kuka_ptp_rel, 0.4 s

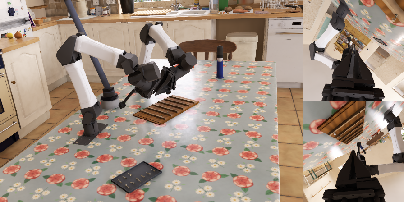R joints 7 -13 126 47 35 -36, 286 -149 891, 11 84 -54, -83 37 41, 2. L joints 40 30 90 20 16 -23, 305 -110 895, -48 -85 -21, 83 -36 -42, 12. Camera 767 -1321 1389, -34 86 -38, 94 34 -7

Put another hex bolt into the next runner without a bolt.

R: GRIP(0.4)
L: PTP_REL {A1 0.42, A2 0.18, A3 -0.19, A4 -0.99, A5 0.00, A6 1.08}
L: GRIP(12.3)
